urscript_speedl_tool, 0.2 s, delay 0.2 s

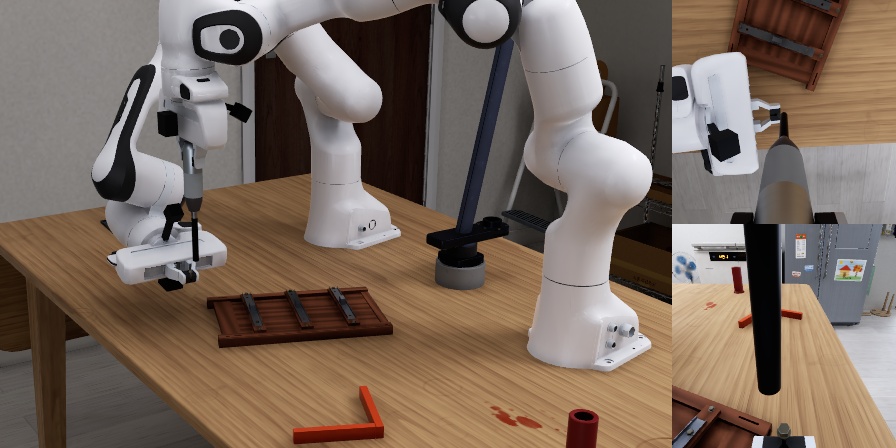R -248 665 1750, 56 17 -81, -82 0 -57, 2. L -233 448 1738, 2 100 1, 52 0 -86, 32. Camera 774, 0 31 95, 100 -2 0

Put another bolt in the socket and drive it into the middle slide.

speedl(in_tool([0.001, 0.002, 0.004, 0.00, 0.00, 0.00]), a=5) # right
rq_move(255) # right
speedl(in_tool([-0.006, -0.001, 0.004, 0.00, 0.00, 0.00]), a=5) # left
rq_move(255) # left
